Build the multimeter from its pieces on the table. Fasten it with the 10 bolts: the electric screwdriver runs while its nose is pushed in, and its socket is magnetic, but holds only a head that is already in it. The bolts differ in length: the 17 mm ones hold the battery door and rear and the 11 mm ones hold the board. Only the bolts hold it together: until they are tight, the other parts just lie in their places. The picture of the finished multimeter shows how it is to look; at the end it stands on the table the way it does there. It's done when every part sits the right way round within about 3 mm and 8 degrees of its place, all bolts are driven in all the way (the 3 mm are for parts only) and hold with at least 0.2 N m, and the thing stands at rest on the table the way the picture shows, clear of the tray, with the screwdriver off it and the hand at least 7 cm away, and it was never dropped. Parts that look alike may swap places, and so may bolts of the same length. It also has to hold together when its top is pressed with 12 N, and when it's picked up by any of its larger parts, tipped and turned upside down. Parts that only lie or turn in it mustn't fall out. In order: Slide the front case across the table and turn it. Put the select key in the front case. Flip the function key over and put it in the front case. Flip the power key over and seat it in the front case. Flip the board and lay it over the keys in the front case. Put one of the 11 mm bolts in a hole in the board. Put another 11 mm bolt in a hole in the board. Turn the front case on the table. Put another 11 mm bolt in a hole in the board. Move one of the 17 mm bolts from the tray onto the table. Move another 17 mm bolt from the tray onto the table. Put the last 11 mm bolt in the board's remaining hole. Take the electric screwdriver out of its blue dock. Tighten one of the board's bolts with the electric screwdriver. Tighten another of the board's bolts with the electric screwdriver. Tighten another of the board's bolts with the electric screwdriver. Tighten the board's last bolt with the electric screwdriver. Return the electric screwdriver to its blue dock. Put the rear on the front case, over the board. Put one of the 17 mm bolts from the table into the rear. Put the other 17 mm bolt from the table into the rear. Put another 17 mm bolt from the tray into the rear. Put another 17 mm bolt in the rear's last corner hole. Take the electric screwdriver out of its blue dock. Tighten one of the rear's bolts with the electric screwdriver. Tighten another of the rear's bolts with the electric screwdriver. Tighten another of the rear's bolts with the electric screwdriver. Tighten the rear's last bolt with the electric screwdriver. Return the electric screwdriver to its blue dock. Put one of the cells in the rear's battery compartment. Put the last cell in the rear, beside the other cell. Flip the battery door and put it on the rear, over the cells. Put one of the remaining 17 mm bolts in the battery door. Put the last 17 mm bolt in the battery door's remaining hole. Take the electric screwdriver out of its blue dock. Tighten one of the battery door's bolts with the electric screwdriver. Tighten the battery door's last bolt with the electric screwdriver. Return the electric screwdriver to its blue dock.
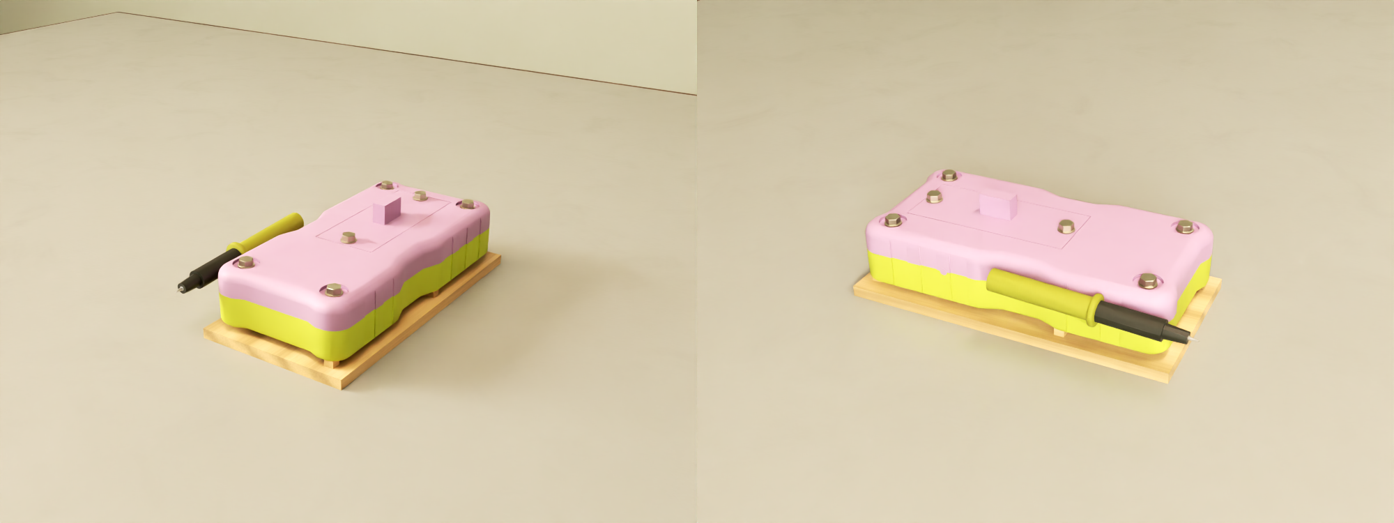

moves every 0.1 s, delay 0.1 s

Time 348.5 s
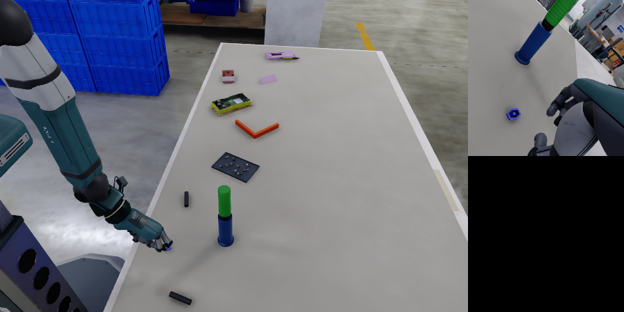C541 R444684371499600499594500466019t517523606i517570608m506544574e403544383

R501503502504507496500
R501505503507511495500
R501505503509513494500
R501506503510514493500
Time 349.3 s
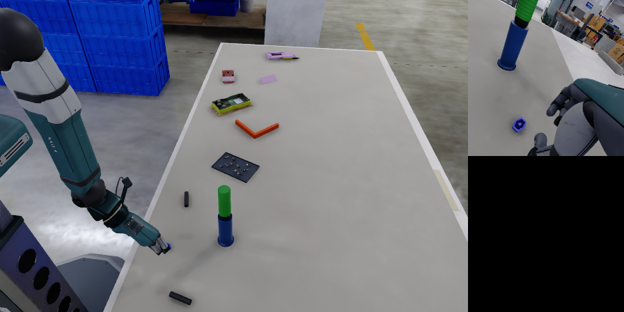C541 R446687374517597517580497440019t517523606i517570608m506544574e407550382

R500506503510512493500
R501504502506508495500
R501502501503503498500
R500500500
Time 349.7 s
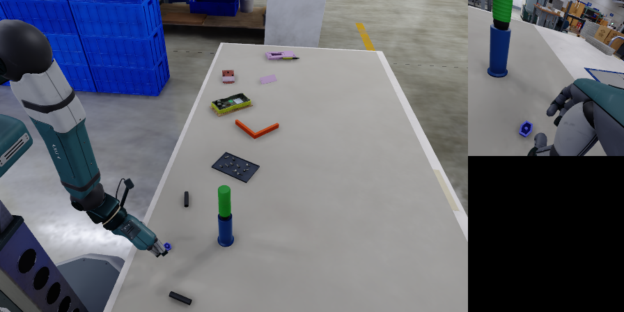C541 R447689376529593525569498427019t517523606i517570608m506544574e409554382

R499500500500500500500
hold
hold
R502502501
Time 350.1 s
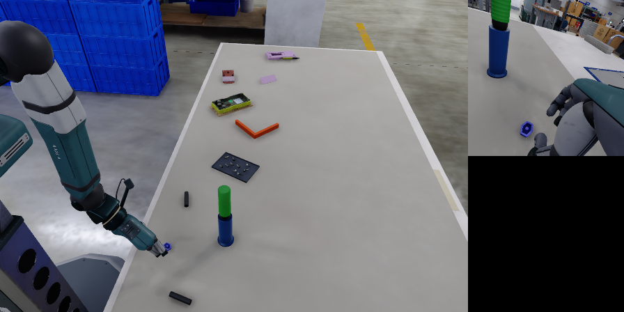C541 R447689376529592525568498427019t517523606i517570608m506544574e409554382

R508509506502500500500
R513517511503499499500
R510520510
R505518505t501505500i501495500
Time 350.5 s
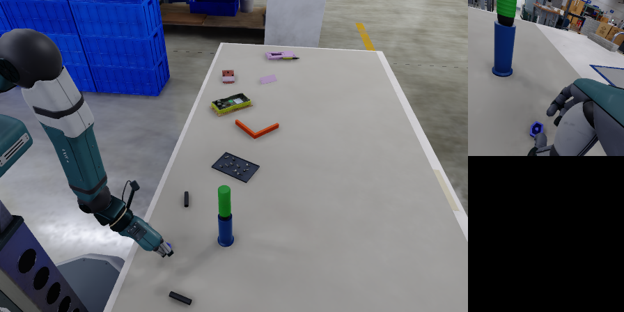C541 R450693378529592527569500427019t517523606i517570608m506544574e411558383

R501510502
R501503501i501495500
Rt500502500i500495500
R500500500t500502500i500495500
